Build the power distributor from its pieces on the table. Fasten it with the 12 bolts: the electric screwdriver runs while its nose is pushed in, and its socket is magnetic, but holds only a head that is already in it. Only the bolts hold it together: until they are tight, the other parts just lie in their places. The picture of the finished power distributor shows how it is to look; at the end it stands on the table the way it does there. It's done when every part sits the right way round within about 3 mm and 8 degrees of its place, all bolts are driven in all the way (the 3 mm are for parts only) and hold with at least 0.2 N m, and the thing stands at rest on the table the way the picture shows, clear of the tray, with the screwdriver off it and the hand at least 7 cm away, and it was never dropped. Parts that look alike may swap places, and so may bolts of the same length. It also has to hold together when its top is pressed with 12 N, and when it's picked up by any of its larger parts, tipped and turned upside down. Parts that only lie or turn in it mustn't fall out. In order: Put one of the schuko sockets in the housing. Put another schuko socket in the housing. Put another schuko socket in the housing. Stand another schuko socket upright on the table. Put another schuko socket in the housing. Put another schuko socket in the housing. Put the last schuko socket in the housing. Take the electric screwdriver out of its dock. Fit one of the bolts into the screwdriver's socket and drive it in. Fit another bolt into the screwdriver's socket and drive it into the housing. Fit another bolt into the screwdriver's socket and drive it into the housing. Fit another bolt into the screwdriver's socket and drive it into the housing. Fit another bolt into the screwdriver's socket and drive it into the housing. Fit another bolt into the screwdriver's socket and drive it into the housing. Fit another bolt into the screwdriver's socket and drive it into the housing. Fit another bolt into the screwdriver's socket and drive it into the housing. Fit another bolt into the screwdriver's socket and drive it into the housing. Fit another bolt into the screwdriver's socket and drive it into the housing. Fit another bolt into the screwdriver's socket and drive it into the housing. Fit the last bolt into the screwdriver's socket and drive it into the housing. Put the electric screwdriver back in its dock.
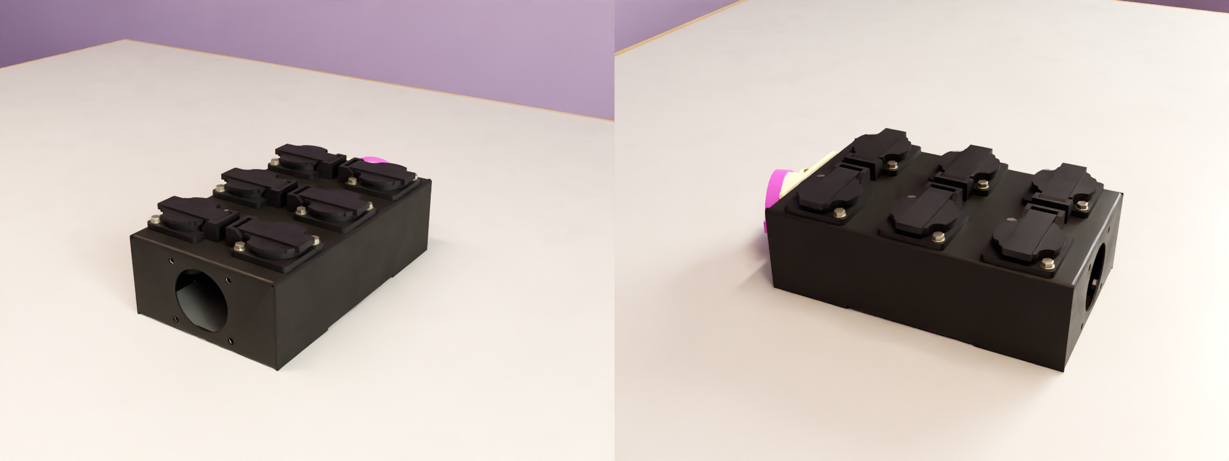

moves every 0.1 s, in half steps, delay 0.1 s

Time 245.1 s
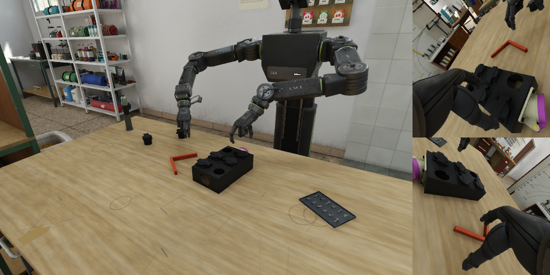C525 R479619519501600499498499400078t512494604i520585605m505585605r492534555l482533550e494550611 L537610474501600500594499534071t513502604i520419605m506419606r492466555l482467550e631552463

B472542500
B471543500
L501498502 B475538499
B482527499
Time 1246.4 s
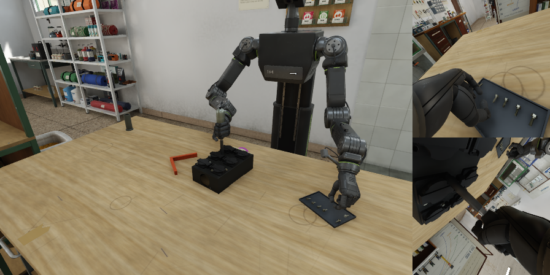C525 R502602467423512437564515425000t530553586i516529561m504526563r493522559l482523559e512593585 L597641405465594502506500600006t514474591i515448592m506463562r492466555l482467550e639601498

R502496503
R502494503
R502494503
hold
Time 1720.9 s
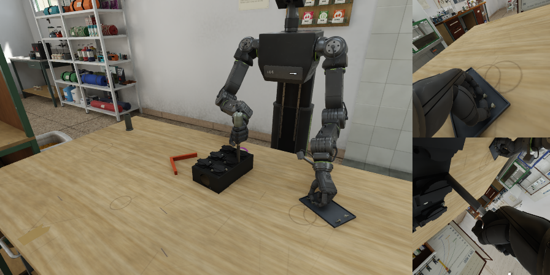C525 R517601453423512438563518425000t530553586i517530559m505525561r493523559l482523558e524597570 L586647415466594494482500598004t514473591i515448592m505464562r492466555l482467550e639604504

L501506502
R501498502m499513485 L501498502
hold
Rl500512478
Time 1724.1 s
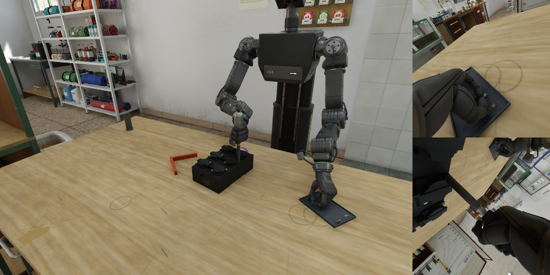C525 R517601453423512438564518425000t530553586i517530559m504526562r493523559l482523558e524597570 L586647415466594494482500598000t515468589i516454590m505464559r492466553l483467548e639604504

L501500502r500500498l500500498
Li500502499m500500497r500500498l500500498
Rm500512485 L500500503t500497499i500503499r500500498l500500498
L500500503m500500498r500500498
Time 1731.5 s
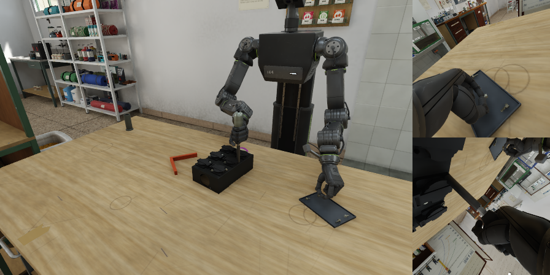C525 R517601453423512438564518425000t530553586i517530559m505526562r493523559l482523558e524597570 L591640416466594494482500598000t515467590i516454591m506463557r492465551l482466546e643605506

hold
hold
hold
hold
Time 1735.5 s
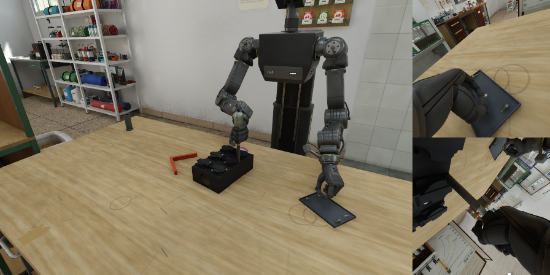C525 R517601453423512438564518425000t530553586i517530559m505526562r493523559l482523558e524597570 L591640416466594494482500598000t515467590i516455591m506463557r492465551l482466546e643605506

hold
hold
Rm499514487
R501496502 L502498509e508500501
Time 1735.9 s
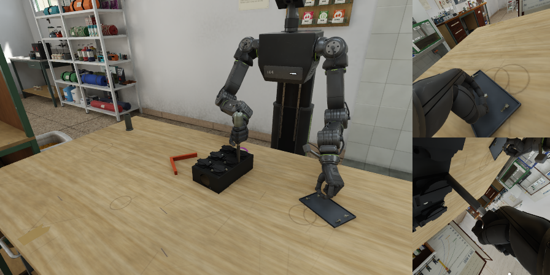C525 R517601453423512438564518425000t530553586i517530559m504526562r493523559l482523558e524597570 L591640416466594494482500598000t515467590i516454591m506463557r492465551l482466546e643605506

R502492503 L505500524
R502482503 L513500545498498501500
R502468503 L519502566
R501456504 L525502584
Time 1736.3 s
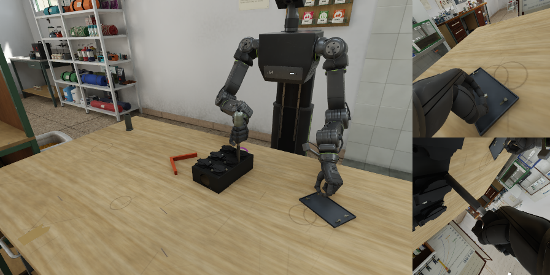C525 R517599453423512438563518425000t530553586i517530559m504527564r493523559l482523558e524596570 L593641422466594493481500598000t515467590i516454591m506463557r492465551l482466546e646607511

R501456504i500507488m500512485 L525502591500498500500e548514564
R498462504 L528502594500496500500e560508560
L528500594
R500488503502500499500 L527500597503496500500
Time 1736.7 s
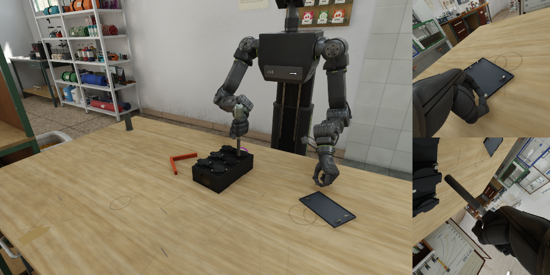C525 R517593453423512438563518425000t530553586i517530559m504527563r493523559l482523558e522594569 L598641439466594492479501598000t515467590i516454591m506463557r492465551l482466546e655609522

L526500598
Rm501512484 L524502597e544498572
L526504595500498500500e560490560
R501498502 L528504594500498500500
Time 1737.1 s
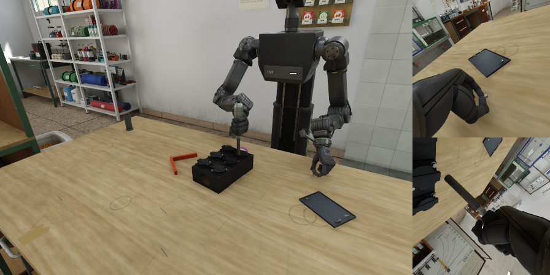C525 R517593453423512438563518425000t530553586i517530559m505527563r493523559l482523558e521594569 L602641455466594492477500597000t515467590i516454591m506463557r492465551l482466546e663609535

Rm500512484 L528502599500496500500e550482570
L526502595
L522504586e536480565
L516510565500498500500e533482541
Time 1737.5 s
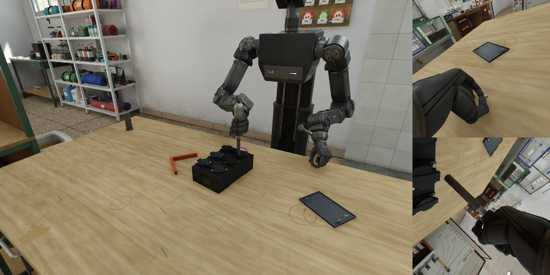C525 R517593453423512438563518425000t530553586i517530559m505527563r493523559l482523558e521594569 L606642468466594491476500597000t515467590i516454591m506463557r492465551l482466546e671606547

L511520539e528486514
L506522518
L502516506
Rm499512484
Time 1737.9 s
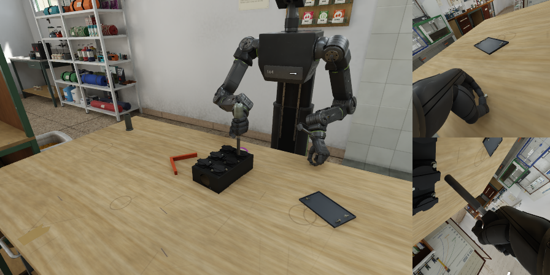C525 R517593453423512438563518425000t530553586i517530559m505527563r493523559l482523558e521594569 L607645473466594491475500597000t515467590i516454591m506463557r492465551l482466546e674604549

hold
hold
Rm500512483
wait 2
Rr499515486l500512478
hold
L502502503
L502508503
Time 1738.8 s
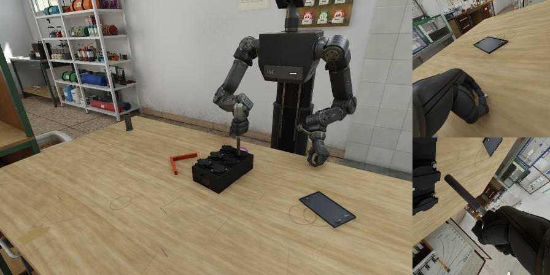C525 R517593453423512438563518425000t530553586i517530559m505526563r493523559l483523558e521594569 L608646473466594491475500597000t515467590i516454591m506463557r492465551l482466546e674604549

L502510503
Rr498515486l499511478 L501510502
L501508502
L501508502
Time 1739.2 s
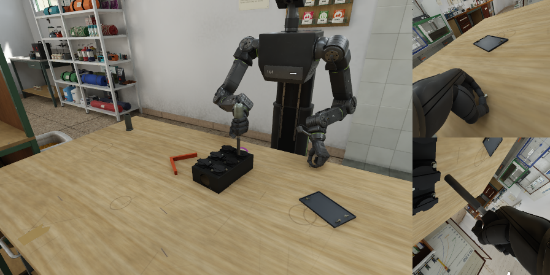C525 R517593453423512438563518425000t530553586i517530559m505526563r493523559l483523558e521594569 L608647473466594491475500597000t515467590i516454591m506463557r492465551l482466546e674604550

Rl499511478 L501508502
L501508502
hold
Rr498515486 L501498502
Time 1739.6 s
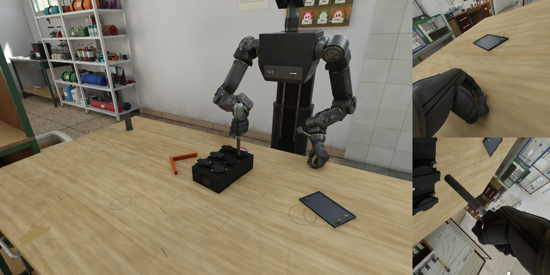C525 R517593453423512438563518425000t530553586i517530559m505526563r493523559l483523558e521594569 L608648473466594491475500597000t515466589i516454590m506463557r492465551l482466546e674604550

hold
Rm500512483
hold
Rl498511478
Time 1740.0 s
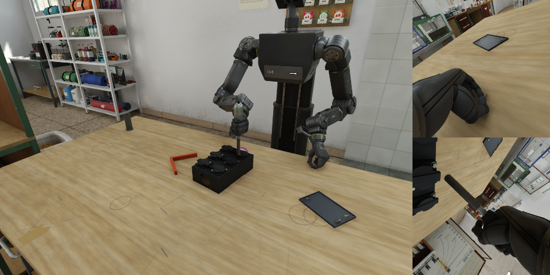C525 R517593453423512438563518425000t530553586i517530559m505526563r493523559l483523558e521594569 L608648473466594491475500597000t515467589i516454591m506463557r492465551l482466546e674604550

hold
hold
Rr498515486
hold
hold
Rl499512478
hold
hold
Rl499512478
Rm499513485
hold
hold
hold
hold
Rm500513486
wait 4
Rm499513486
hold
Lt500499500i500501500
Lt500500501i500501500
L501498502t500501500i500499500
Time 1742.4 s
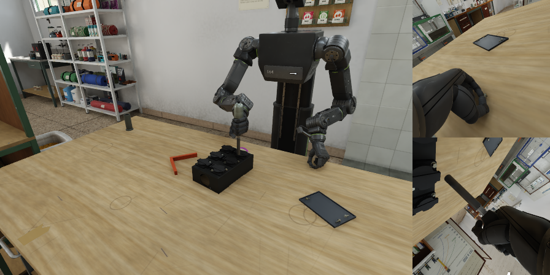C525 R517593453423512438563518425000t530553586i517530559m504526562r493523559l482523558e521594569 L608648473466594491475500597000t515467590i516454591m506463557r492465551l482466546e674604550

Lt500502500i500498500
hold
Li500498500m500500501r500500501l500500501
Lt499504500i499496500m500500503r500501502l500501502
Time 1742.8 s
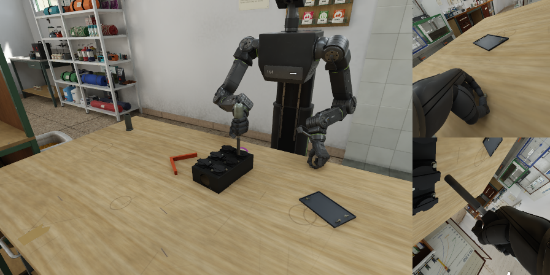C525 R517593453423512438563518425000t530553586i517530559m504526562r493523559l482523558e521594569 L608648473466594491475500597000t515468590i516453591m506463557r492465551l482466546e674604550

Lm500500504r500501503l500501502
Rm500514487 Lm500500504l500501502
Lt500502501i500499501m500500502r500500502
Lm500500501r500500502l500500502
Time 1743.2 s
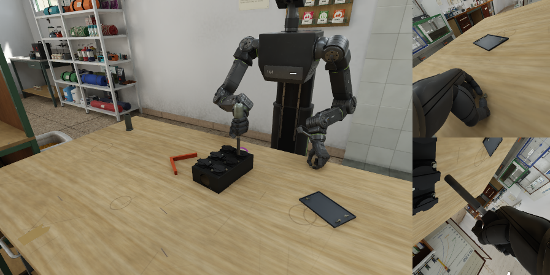C525 R517593453423512438563518425000t530553586i517530559m505526562r493523559l482523558e521594569 L608648473466594491475500597004t514472590i515449592m506463561r492466554l482467549e674604550

Rl500512478
L501496502
L501494502
L501484502500502500500m500500501
L500472503500504500500
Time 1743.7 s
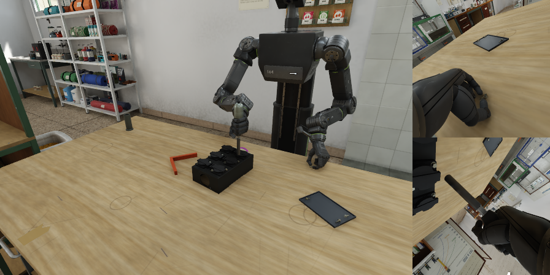C525 R517593453423512438563518425000t530553586i517530559m505526562r493523559l483523558e521594569 L608646473466594491475500597004t515473591i515449592m506463562r492466555l482467550e675604550

Rl499511478 L500468503502516499500
L498476501500536497500
L499486498499558496500
Rl499511478 L498494497498574494500
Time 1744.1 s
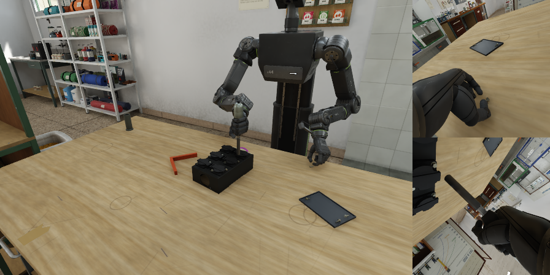C525 R517593453423512438563518425000t530553586i517530559m505526562r493523559l483523558e521594569 L608643473467594497492500600004t515473591i515449592m506463562r492466555l482467550e681602544

L496496495500582493500e591436375
Rm499513486 L495496496500584493500
L495496496498584494500
Rl498511478 L496496498496586495500
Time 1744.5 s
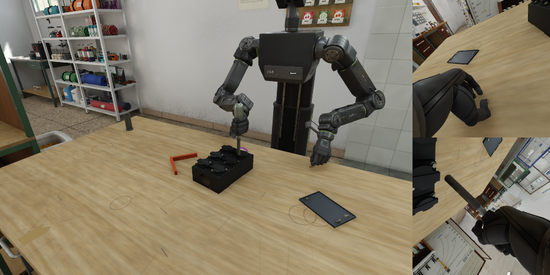C525 R517593453423512438563518425000t530553586i517530559m504526562r493523559l482523558e521594569 L607643473473596511539500592004t515473591i515449592m506463562r492466555l482467550e695591523

L496494498496586495500
L496494498496586495500
L496494498495584494500
L498494497494584495500
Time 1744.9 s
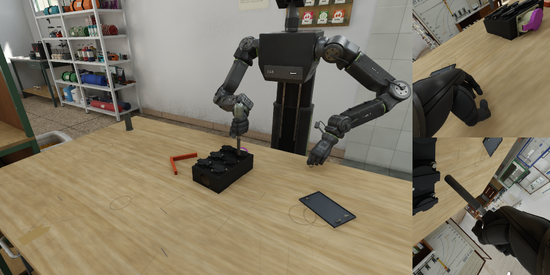C525 R517593453423512438563518425000t530553586i517530559m504526562r493523559l482523558e521594569 L606642473486597520582500557004t515473591i515449592m506463562r492466555l482467550e698575500

L499494496493582498500
Rl499512478 L499494496493582498500
L496494498493584500500
L493494500493586500500
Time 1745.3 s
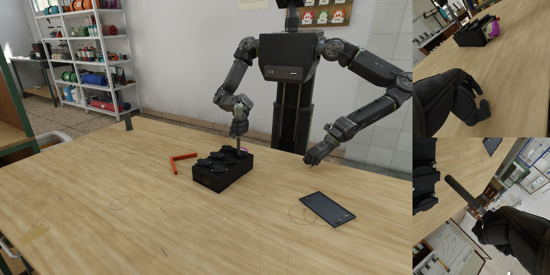C525 R517593453423512438563518425000t530553586i517530559m504526562r493523559l482523558e521594569 L606642472496598520598500519004t515473591i515449592m506463562r492466555l482467550e694568488

L491494502494586502500
Rl499512478 L491494502494586502500
L494494502494586502500
L494494502492586503500
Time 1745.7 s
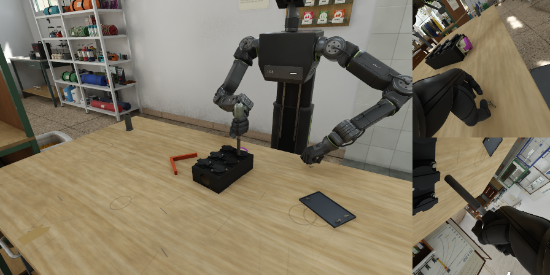C525 R517593453423512438563518425000t530553586i517530559m504526562r493523559l482523558e521594569 L605641472504599516595501469004t515473591i515449592m506463562r492466555l482467550e687572484

L495496504492584503500
L494496502494584505500
L494496502494584505500e439510468
L494496502494584505500e437492459
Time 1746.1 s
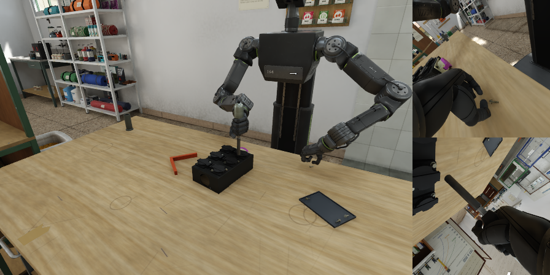C525 R517593453423512438563518425000t530553586i517530559m504526562r493523559l482523558e521594569 L604641472507599509569501428004t515473591i515449592m506463562r492466555l482467550e678575481

L495496504495576504500e443480457
Rm500514487 L497496502497560502500e453478463
L500498503497542502500
L500500503498522501500e480486483
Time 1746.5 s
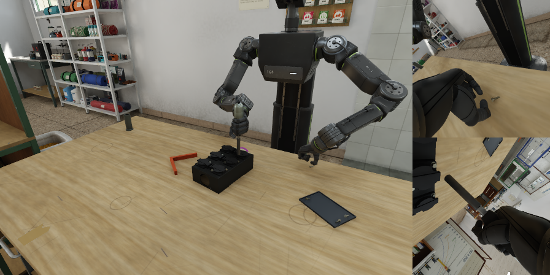C525 R517593453423512438563518425000t530553586i517530559m505526563r493523559l482523558e521594569 L603641471507600504537501407004t515473591i515449592m506463562r492466555l482467550e670572474

hold
L501502502e493488490
Rm500512485
hold
